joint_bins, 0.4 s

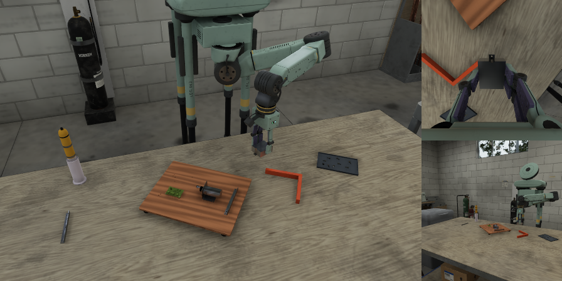R joints -72 106 82 133 73 85 12, 568 23 105, 0 1 -100, -95 -30 0, 48. Torso joints 610. Base. Camera 1390 -403 779, -78 22 -58, 28 96 -1

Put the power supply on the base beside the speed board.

183 130 131 124 128 126 140 82 128 128 128 128
